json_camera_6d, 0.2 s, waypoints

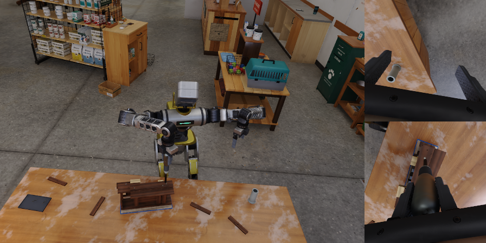R -82 206 1405, -7 81 59, 67 48 -57, 34. L 352 124 1662, -7 81 59, 61 -44 67, 110. Base. Camera 1346, 8 -81 -58
{"right": {"position": [-0.082, 0.206, 1.405], "rotation": [0.737, -0.352, 0.577, 0.672, 0.475, -0.568], "gripper": 0.034}, "left": {"position": [0.352, 0.124, 1.662], "rotation": [-0.793, -0.403, 0.458, 0.606, -0.435, 0.666], "gripper": 0.110}, "base": [0.000, 0.000, 0.000]}

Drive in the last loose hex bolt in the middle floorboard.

{"right": {"position": [-0.081, 0.205, 1.404], "rotation": [0.737, -0.352, 0.577, 0.672, 0.475, -0.568], "gripper": 0.024}, "left": {"position": [0.352, 0.124, 1.662], "rotation": [-0.792, -0.403, 0.458, 0.606, -0.435, 0.666], "gripper": 0.110}, "base": [0.000, 0.000, 0.000]}
